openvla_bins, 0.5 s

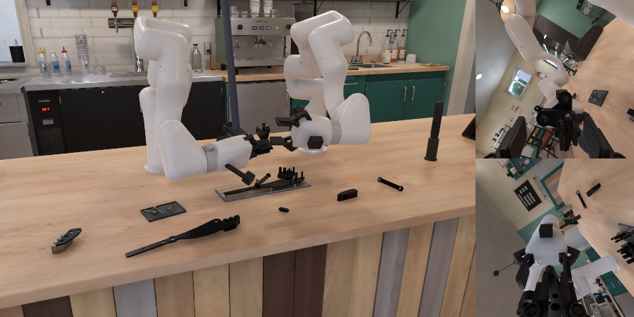R 67 -33 1080, 91 -20 37, -16 64 75, 13. L 122 -79 1105, -98 0 -21, -16 67 73, 70. Camera 1268, -1 -95 -32

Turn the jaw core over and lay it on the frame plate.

128 128 128 128 128 128 0 113 128 124 128 128 128 201
